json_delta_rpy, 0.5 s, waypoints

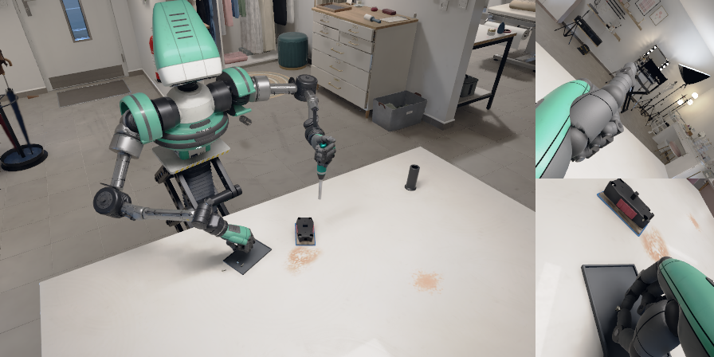R 496 -88 776, 4 7 -100, 49 87 8, 0, tips 18 39 106, 19 52 107, 7 44 68, -10 41 61, -22 40 55. L 580 151 1104, 34 -94 0, -94 -34 -3, 0, tips 66 -94 80, 22 -38 68, 5 -36 69, -11 -31 64, -27 -38 71. Base. Camera 1316 -553 1738, -67 47 -58, 60 80 -4

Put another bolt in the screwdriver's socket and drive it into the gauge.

{"right": {"position": {"x": -0.2, "y": -0.1, "z": 0.1}, "thumb": {"thumb_x": -1.0, "thumb_y": 1.1, "thumb_z": -0.8}, "index": {"index_x": 0.5, "index_y": -2.0, "index_z": -0.8}, "middle": {"middle_x": 0.0, "middle_y": 0.1, "middle_z": -0.6}, "ring": {"ring_x": -0.1, "ring_y": 0.0, "ring_z": 0.1}, "little": {"little_x": 0.2, "little_y": 0.0, "little_z": 0.1}}, "left": {"position": {"x": -0.3, "y": 0.4, "z": -0.1}, "rotation": {"roll": 0.3, "pitch": 0.1, "yaw": 0.0}, "thumb": {"thumb_x": -1.6, "thumb_y": -0.8, "thumb_z": 0.1}, "index": {"index_x": -0.1, "index_y": -1.6, "index_z": -4.1}, "middle": {"middle_x": 0.2, "middle_y": -2.6, "middle_z": -4.5}, "ring": {"ring_x": -0.8, "ring_y": -2.8, "ring_z": -4.2}, "little": {"little_x": 0.0, "little_y": -0.1, "little_z": -1.9}}}
